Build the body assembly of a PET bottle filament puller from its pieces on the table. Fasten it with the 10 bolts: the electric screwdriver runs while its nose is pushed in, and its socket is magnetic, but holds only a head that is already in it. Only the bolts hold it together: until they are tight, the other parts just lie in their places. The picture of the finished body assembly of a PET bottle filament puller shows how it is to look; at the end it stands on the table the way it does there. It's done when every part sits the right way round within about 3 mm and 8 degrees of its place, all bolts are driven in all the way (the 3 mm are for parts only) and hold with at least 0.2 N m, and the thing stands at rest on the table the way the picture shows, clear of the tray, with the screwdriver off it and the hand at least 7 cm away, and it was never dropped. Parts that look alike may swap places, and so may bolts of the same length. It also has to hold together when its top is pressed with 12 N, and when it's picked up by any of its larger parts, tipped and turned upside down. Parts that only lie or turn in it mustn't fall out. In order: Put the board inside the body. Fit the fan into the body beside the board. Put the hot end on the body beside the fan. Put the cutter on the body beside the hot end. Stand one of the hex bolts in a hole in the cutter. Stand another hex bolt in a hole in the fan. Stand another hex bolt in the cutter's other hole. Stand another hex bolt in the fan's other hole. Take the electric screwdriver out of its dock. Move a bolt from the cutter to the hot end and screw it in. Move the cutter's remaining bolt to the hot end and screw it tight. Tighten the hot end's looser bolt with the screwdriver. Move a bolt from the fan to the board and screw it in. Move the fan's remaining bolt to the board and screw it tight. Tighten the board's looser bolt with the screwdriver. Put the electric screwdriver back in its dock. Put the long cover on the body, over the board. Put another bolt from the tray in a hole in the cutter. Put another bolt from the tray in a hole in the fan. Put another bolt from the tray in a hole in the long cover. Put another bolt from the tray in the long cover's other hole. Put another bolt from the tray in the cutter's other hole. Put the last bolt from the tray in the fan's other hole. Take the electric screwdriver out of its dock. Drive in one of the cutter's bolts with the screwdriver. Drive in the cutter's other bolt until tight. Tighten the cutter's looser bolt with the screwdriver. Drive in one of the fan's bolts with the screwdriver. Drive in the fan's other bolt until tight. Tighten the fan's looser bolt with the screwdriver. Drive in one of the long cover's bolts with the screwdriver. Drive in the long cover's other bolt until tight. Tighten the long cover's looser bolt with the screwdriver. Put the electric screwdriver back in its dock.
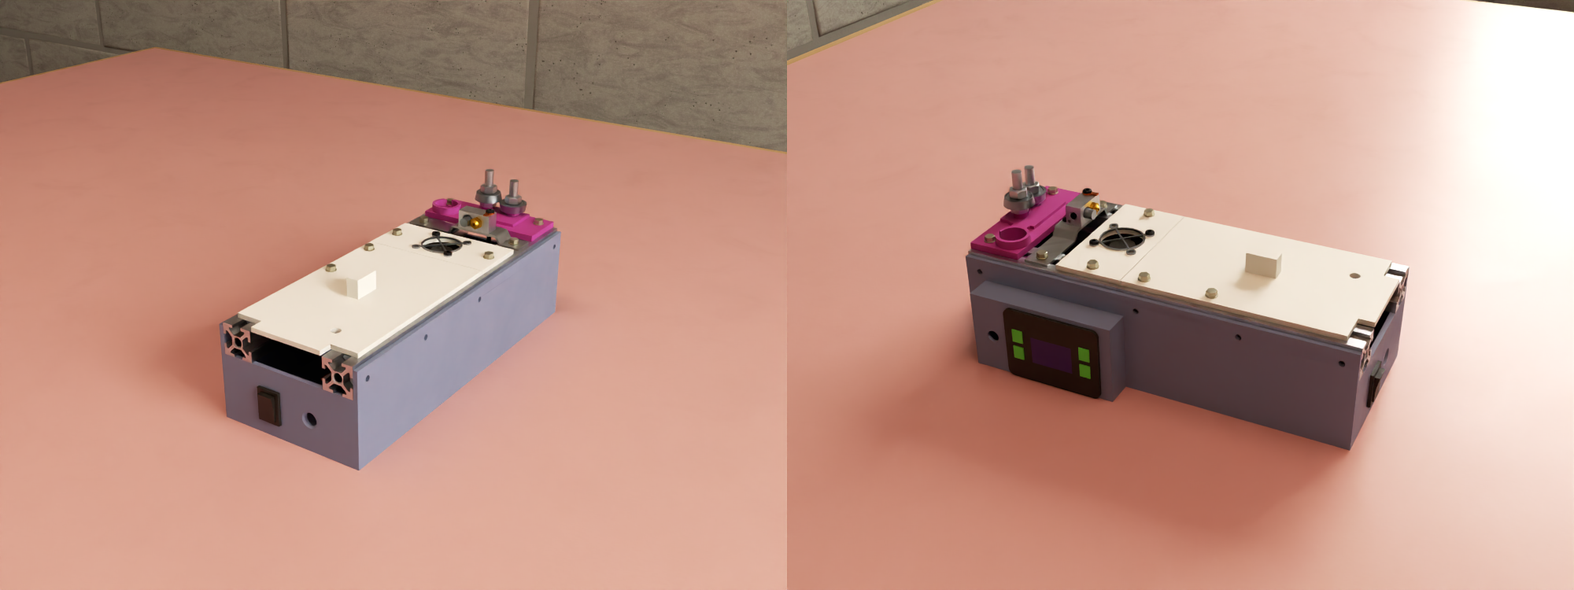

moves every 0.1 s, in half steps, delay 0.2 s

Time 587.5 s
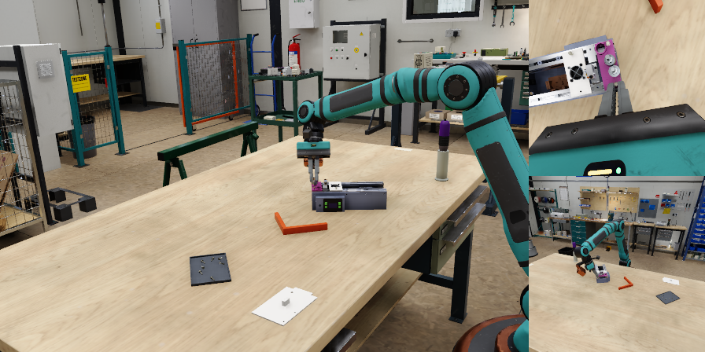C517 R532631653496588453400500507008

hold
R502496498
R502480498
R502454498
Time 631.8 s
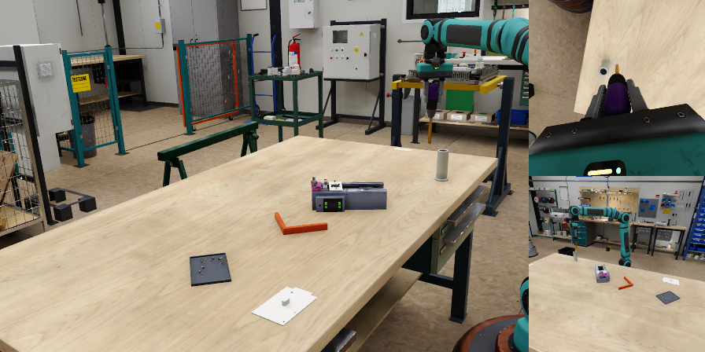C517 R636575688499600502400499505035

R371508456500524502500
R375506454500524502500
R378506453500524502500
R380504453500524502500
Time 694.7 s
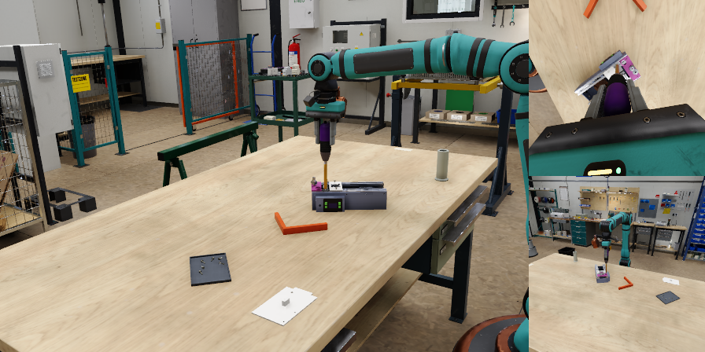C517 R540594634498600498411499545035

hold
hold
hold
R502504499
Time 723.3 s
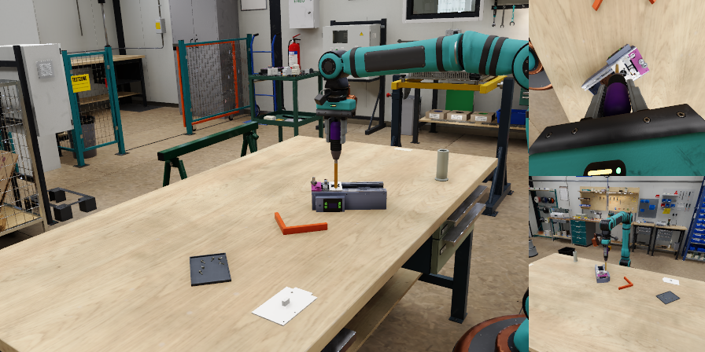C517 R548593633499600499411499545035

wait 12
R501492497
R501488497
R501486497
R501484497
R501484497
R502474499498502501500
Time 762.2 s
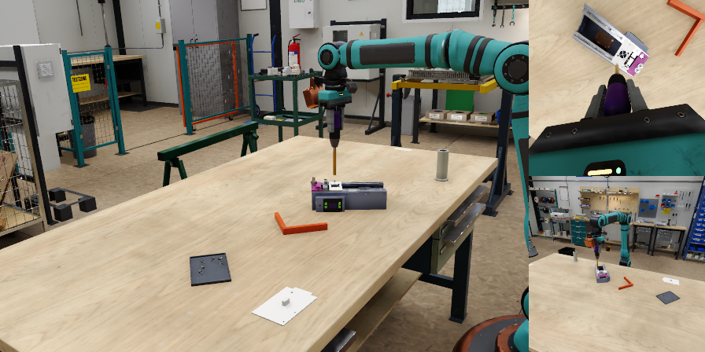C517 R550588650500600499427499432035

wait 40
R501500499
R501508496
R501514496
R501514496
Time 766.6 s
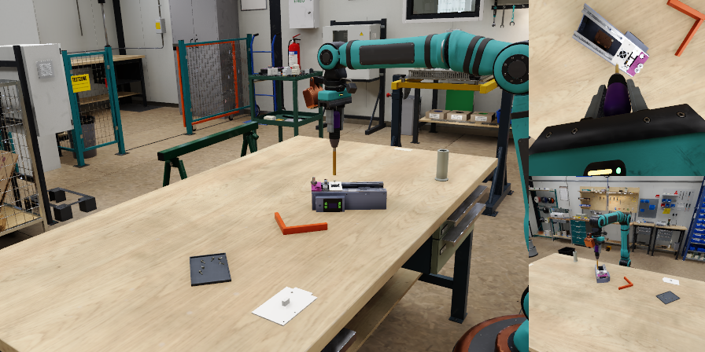C517 R550588650500600499427499432035

R503508497
R503504497
R503502497
hold
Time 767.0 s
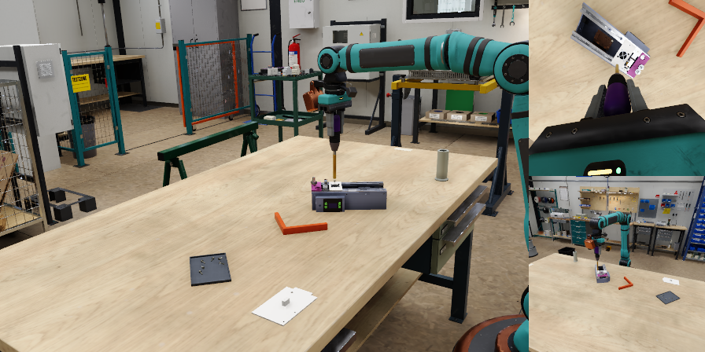C517 R550591650500600499427499432035

hold
hold
hold
hold
hold
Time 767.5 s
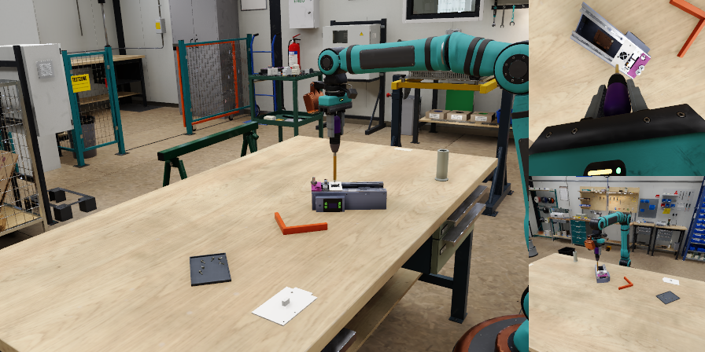C517 R550592650500600499427499432035

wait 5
R501496499
R501498499
R500500500
hold
R500498500
hold
hold
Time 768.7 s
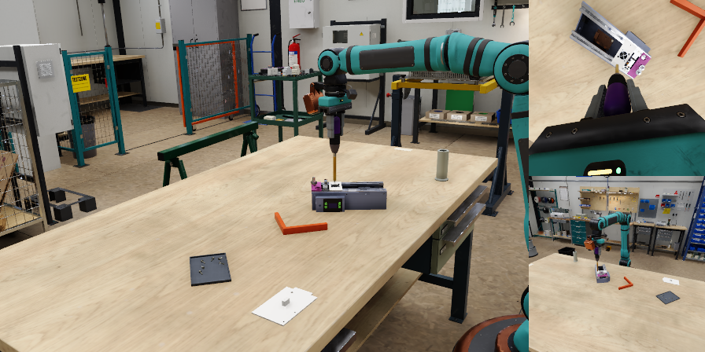C517 R550593650500600499427499432035

hold
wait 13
R500496497501496501500
R501496496500468500500
R503496497500434500500
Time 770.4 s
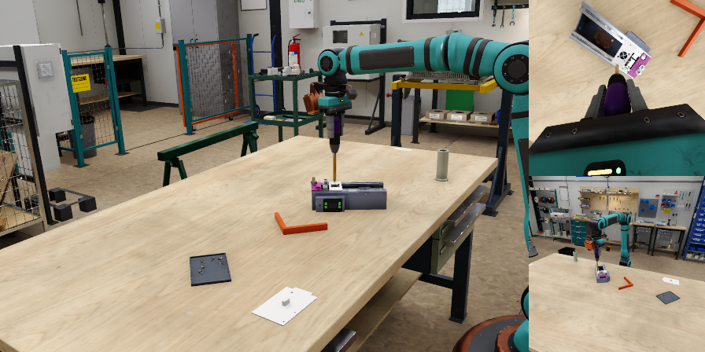C517 R550593651500600499427499432035

R501496499499408499500
R502496499499398498500
R500496500497396499500
R502496499498394501500
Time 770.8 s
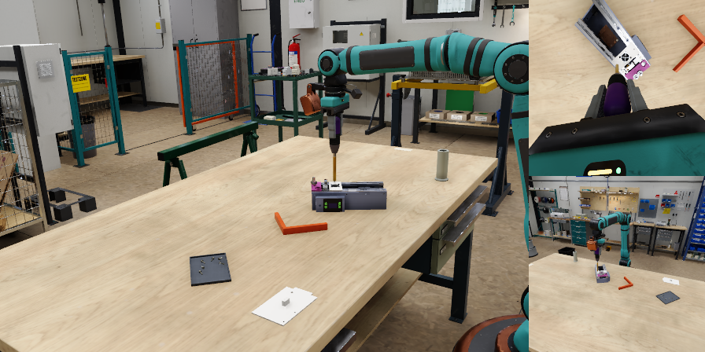C517 R550593650500600499451499413035

R500496500498394500500
R500496500498394500500
R498496500498396498500
R498496499498396499500
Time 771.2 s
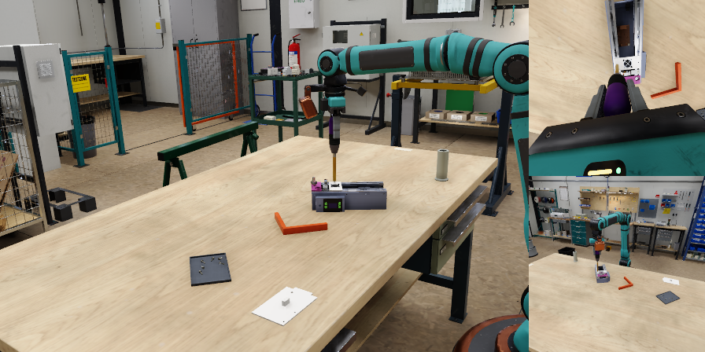C517 R550593651500600499513499401035

R499496497498394499500
R499496497498398499500
R500496497499426499500
hold
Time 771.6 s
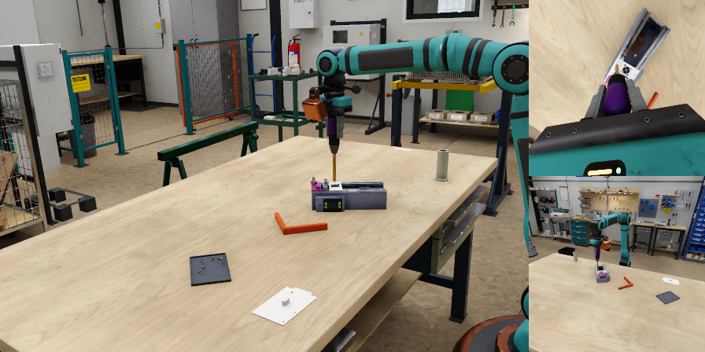C517 R550593651501600500569499428035

hold
R501494497500498500500
hold
hold
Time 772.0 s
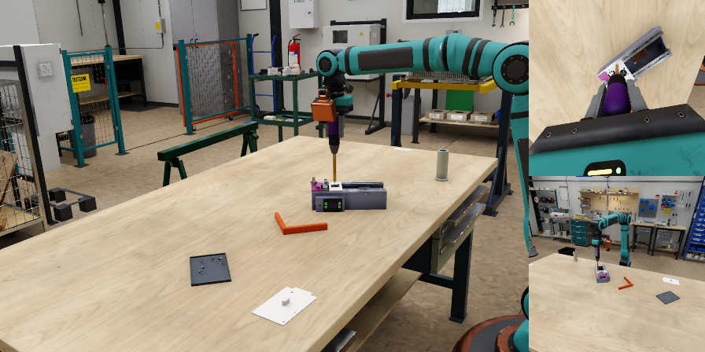C517 R550593651501600500588499453035

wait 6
R501496497500498500500
hold
hold
hold
hold
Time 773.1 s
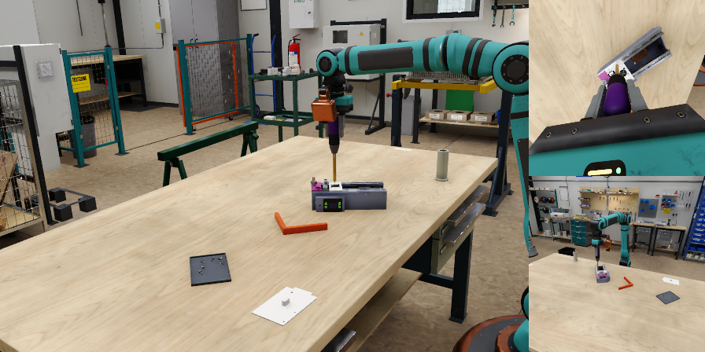C517 R550593651501600500589499454035

hold
R502492499
R502486499
R502472499500504500500
R501458497500510500500
R501452497500524500500
R501456497501542502500
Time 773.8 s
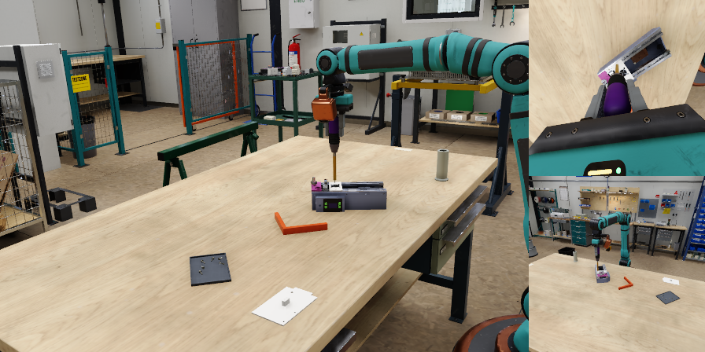C517 R550591651501600500589499454035

R501466497503562501500
R502474496503576501500
R502482496503582500500
R503488497501584501500
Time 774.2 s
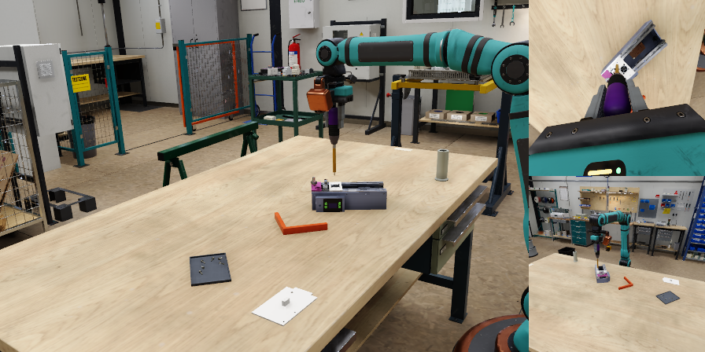C517 R550585651501600499577499436035

R501496498502582501500
R503504499502578501500
R501514498502562501500
R503524497500544500500
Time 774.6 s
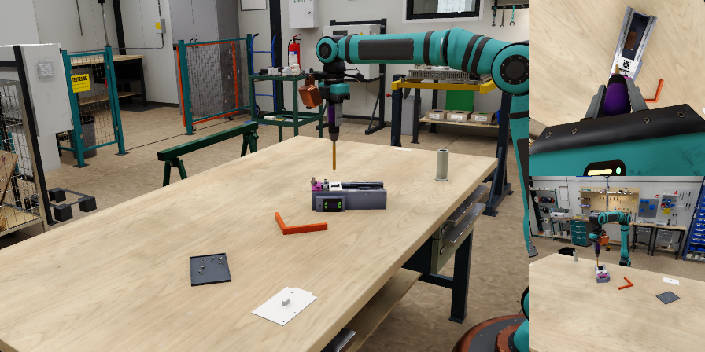C517 R550583651501600499536499407035

R503522496500524500500
hold
hold
hold
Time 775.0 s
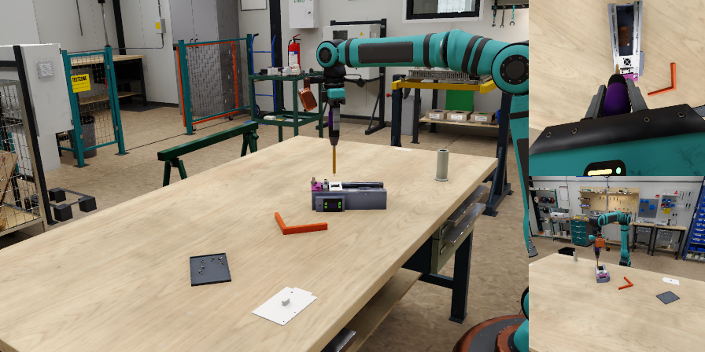C517 R550587651501600498506498400035

hold
hold
hold
hold
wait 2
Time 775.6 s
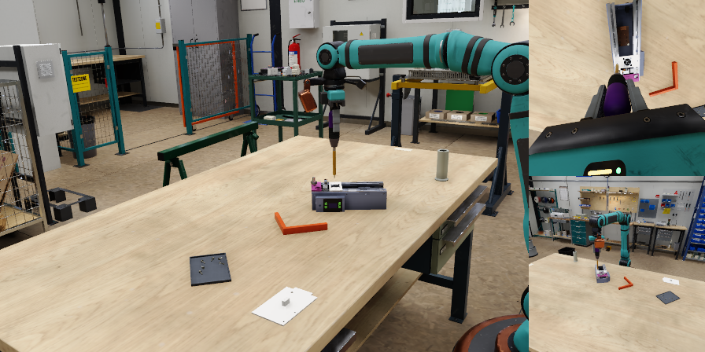C517 R550588651501600498505498400035

hold
hold
hold
hold
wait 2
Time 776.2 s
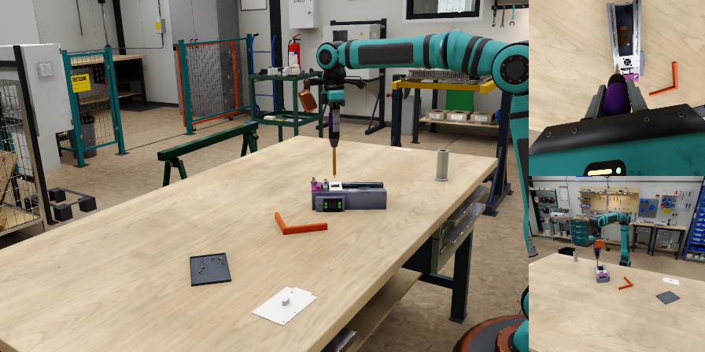C517 R550588651501600498505498400035

hold
hold
hold
hold
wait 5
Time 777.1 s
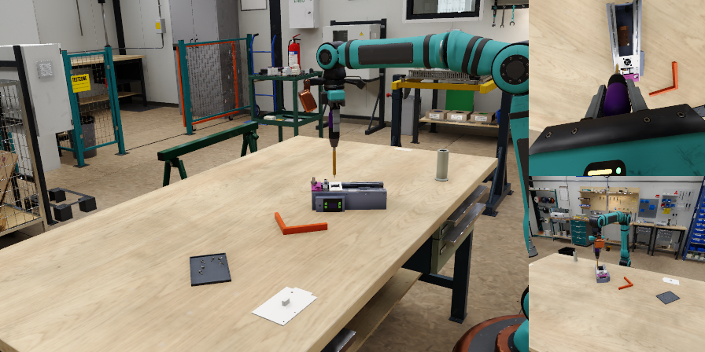C517 R550588651501600498505498400035

hold
hold
hold
hold
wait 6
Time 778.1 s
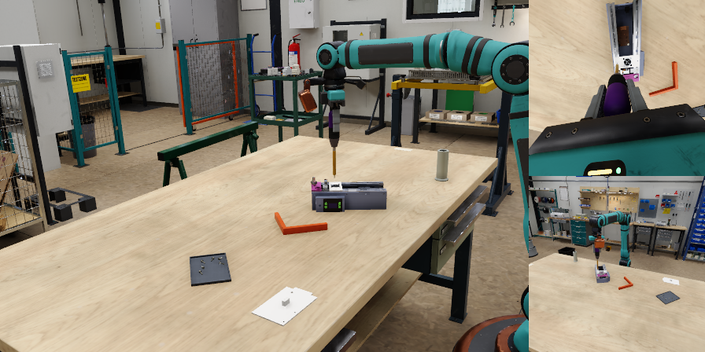C517 R550588651501600498505498400035

hold
hold
hold
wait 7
R502498496
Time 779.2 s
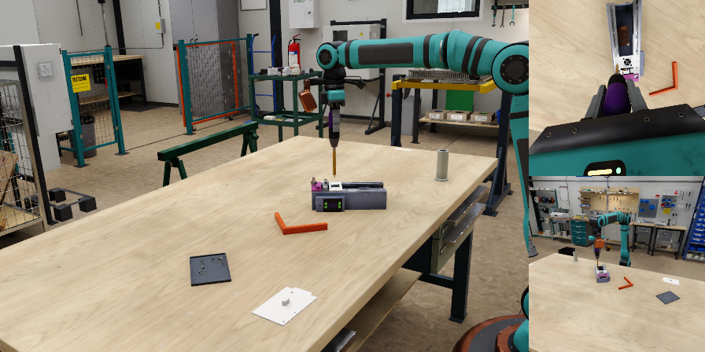C517 R550588651501600498505498400035

R502508496
R502516494
R502518496
R502514496
R502508498
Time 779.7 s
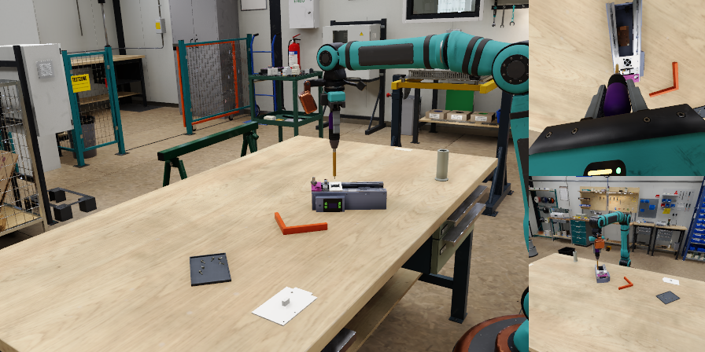C517 R550589651501600499505499400035

R502504498
hold
hold
hold
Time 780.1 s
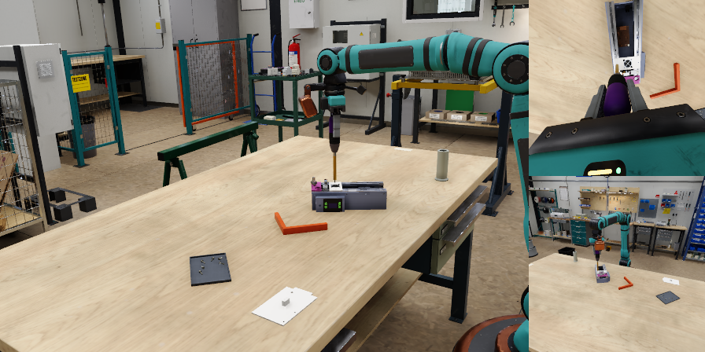C517 R550592651501600498505498400035

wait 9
R500496498
R500498498
R500500498
R500502498
hold
hold
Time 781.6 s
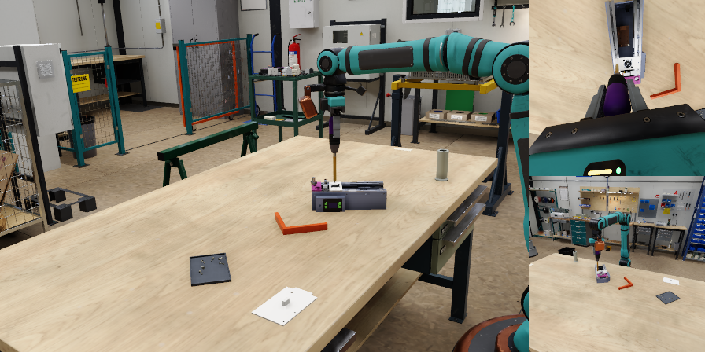C517 R550593651501600498505498400035

R502496500
hold
hold
hold
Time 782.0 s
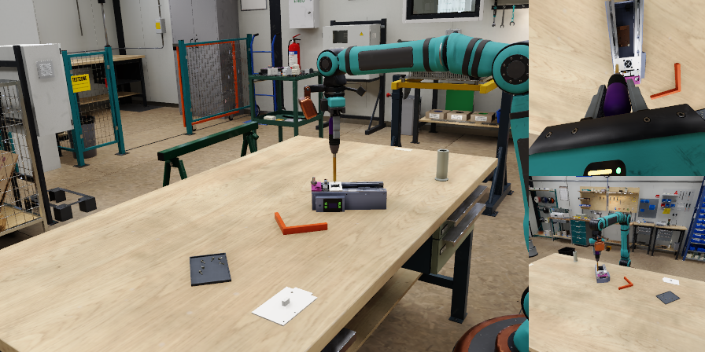C517 R550593651501600498505498400035

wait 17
R502492498
R502488498
R502484498
R500482498
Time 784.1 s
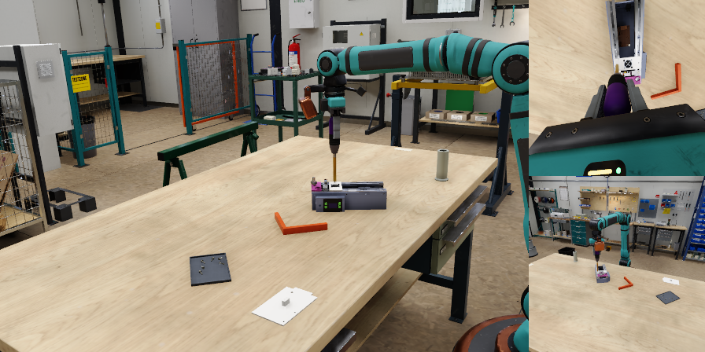C517 R550593651501600499505498400035

R500482498
R502476498
R508464494
R525454489500498500500
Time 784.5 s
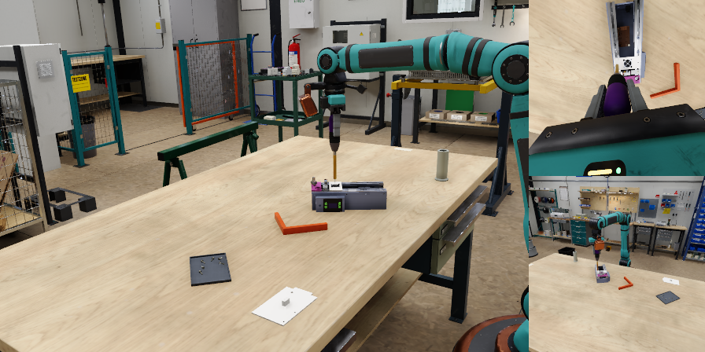C517 R550591651501600498505498400035

R555458481500496500500
R585472474502492498500
R608492470502490498500
R608510470502490498500
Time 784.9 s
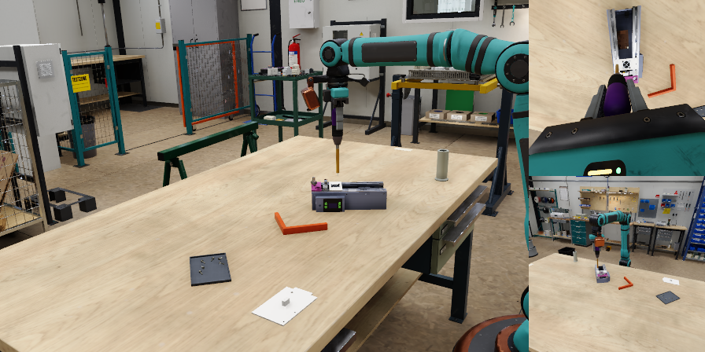C517 R554585650501600498506498400035

R590530476500492500500
R562546482500494498500
R533556490
R513560494
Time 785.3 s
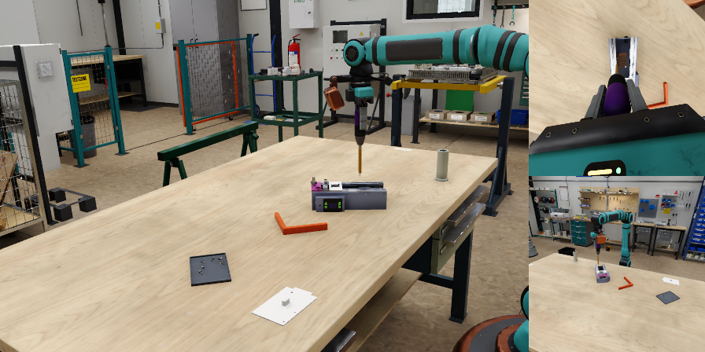C517 R572586645501600500512500401035

R502558496
R501546496
R500528498
hold
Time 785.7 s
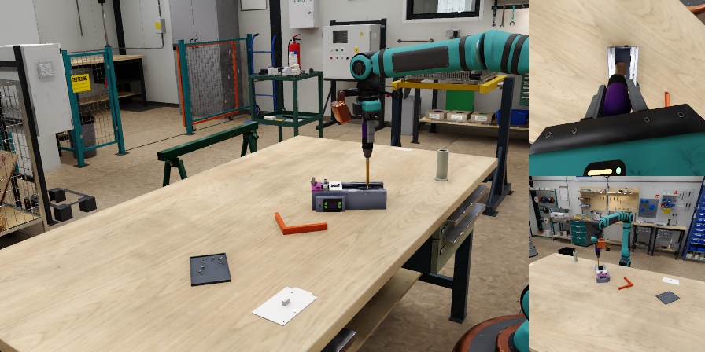C517 R576597644503600500513499401035

hold
hold
hold
hold
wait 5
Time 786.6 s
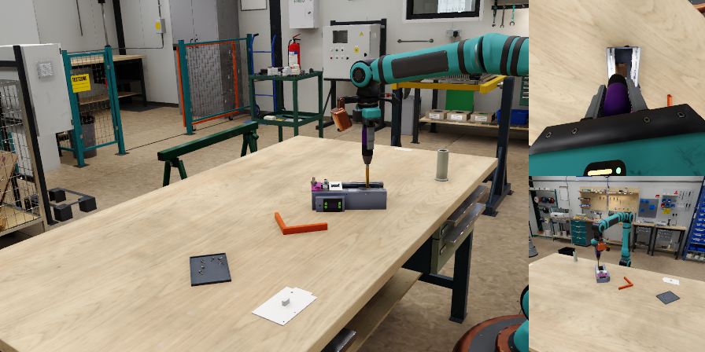C517 R576601644502600500513499401035

hold
hold
hold
hold
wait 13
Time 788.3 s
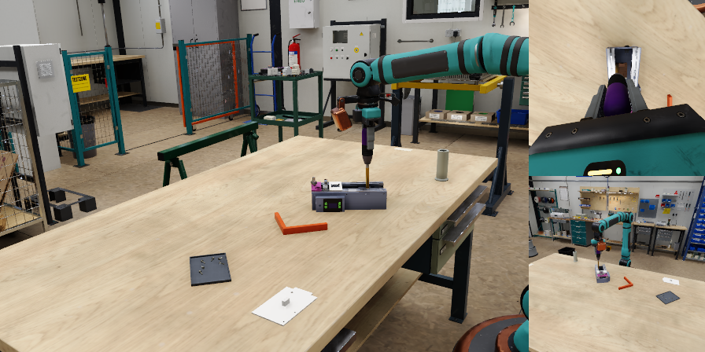C517 R576601644502600500513499401035

hold
hold
hold
hold
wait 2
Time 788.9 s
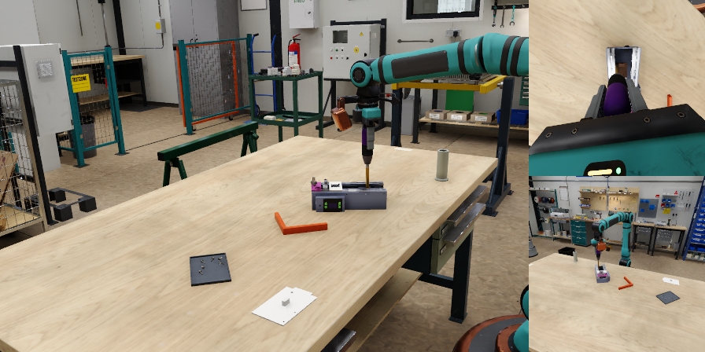C517 R576601644502600500513499401035

hold
hold
hold
hold
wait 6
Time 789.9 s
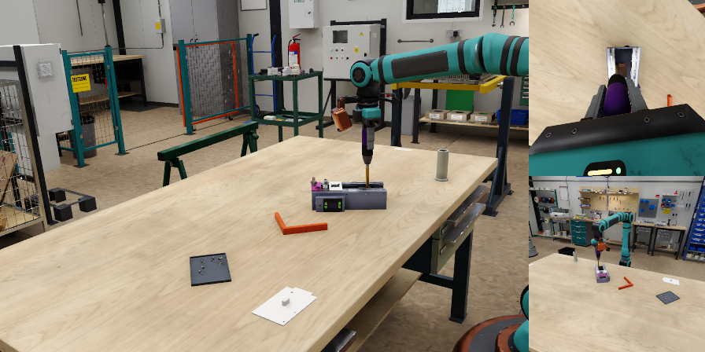C517 R576601644502600500513499401035

hold
R501500496
R501508496
R498512498
R498512498
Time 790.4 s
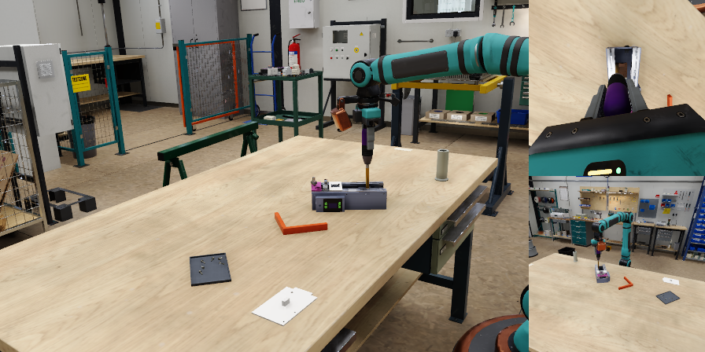C517 R576602644502600500513499401035

R498508498
R500506498
R500504498
R500502498
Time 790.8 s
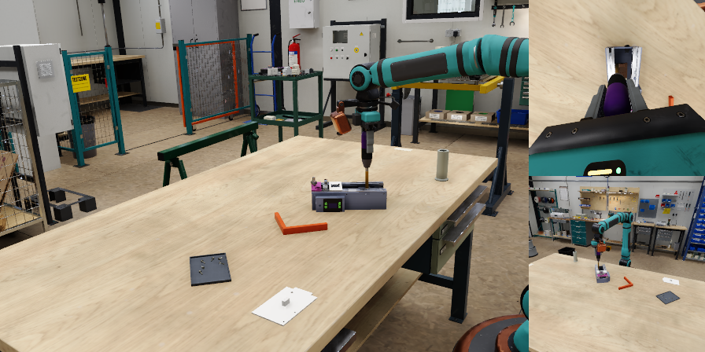C517 R575604644502600500513499401035

hold
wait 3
R502500498500500502500
hold
hold
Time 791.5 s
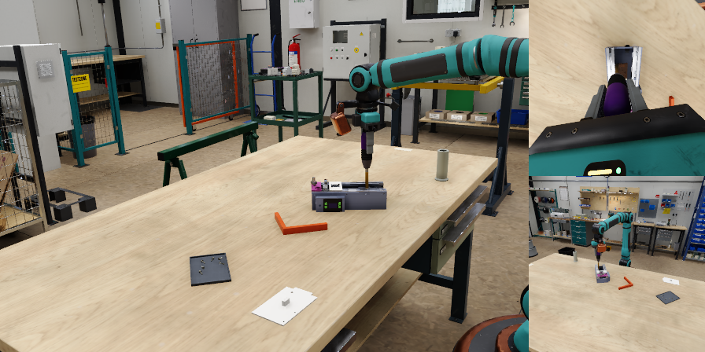C517 R575605644503600500513500401035

hold
hold
hold
hold
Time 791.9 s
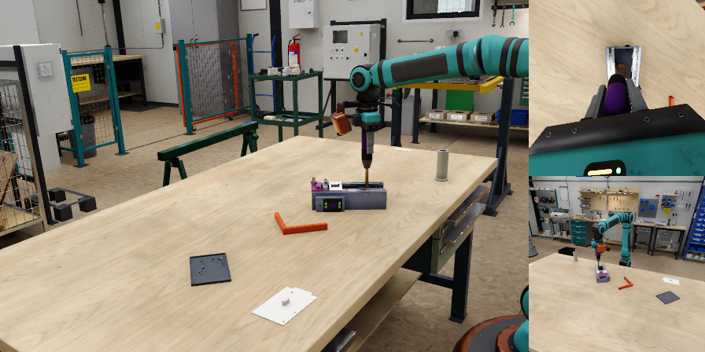C517 R575605644502600500513499401035

hold
R500492498
R500488498
R500490500
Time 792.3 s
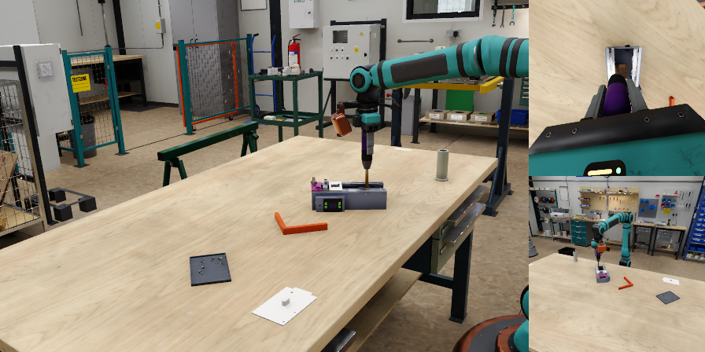C517 R575605644502600500513499401035

R500494498
R500500498
R500502498
hold
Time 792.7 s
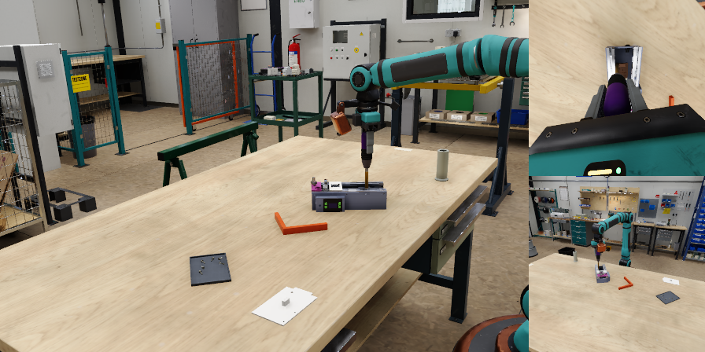C517 R575605645502600500513499401035

hold
hold
hold
hold
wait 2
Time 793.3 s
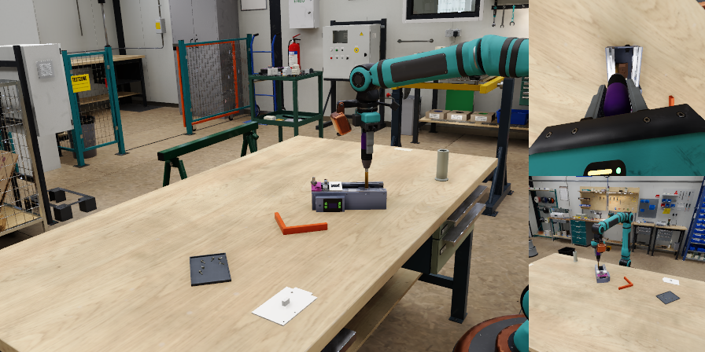C517 R575605645502600500513499401035

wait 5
R502498500
R502494500
hold
R502496498
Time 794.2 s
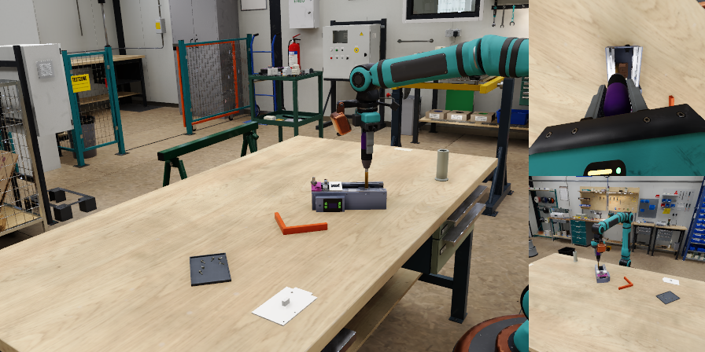C517 R575605645502600499513499401035

R502498498
R502500498
R502502498
hold
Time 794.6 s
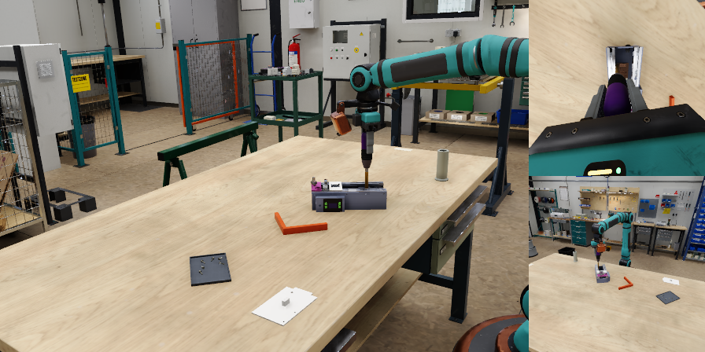C517 R575605645502600500513499401035

hold
R502500498
hold
hold
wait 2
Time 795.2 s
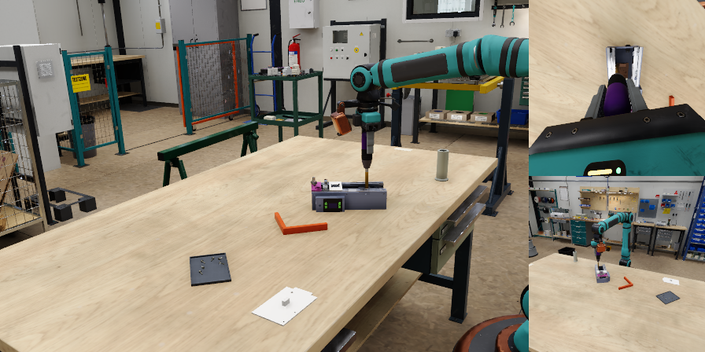C517 R575605645501600500513499401035

hold
hold
hold
hold
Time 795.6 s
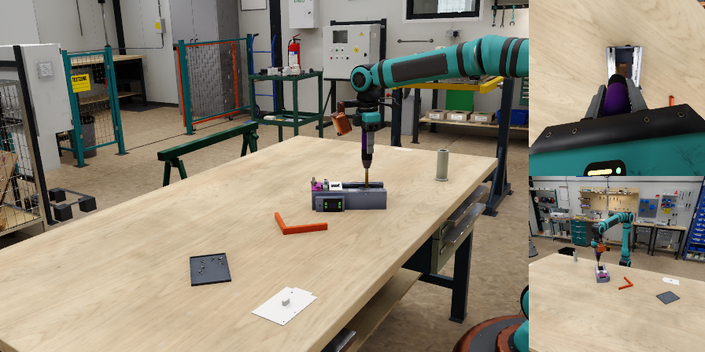C517 R575605645501600500513499401035

hold
R502496498
R502494498
R502496498
R502498496
R502500496
R502502496
